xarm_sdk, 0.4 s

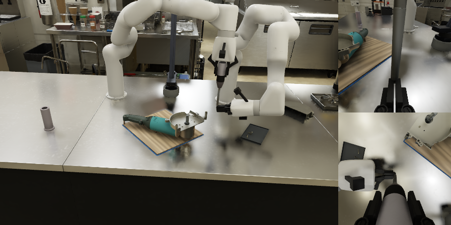R 330 239 279, 19 -3 -98, -23 -97 -1, 38. L 335 262 88, -26 -94 -21, -96 26 5, 2. Camera 1468 48 674, -88 -3 -48, -5 100 3
right.set_servo_cartesian([330.1, 238.6, 278.7, -179.4, -11.2, -13.2])
right.set_gripper_position(358)
left.set_servo_cartesian([335.0, 262.2, 87.6, 167.0, -77.7, -92.4])
left.set_gripper_position(18)

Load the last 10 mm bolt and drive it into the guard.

right.set_servo_cartesian([330.2, 238.8, 279.9, -179.4, -11.3, -15.7])
right.set_gripper_position(0)
left.set_servo_cartesian([335.1, 262.5, 87.7, 167.0, -77.7, -92.3])
left.set_gripper_position(0)
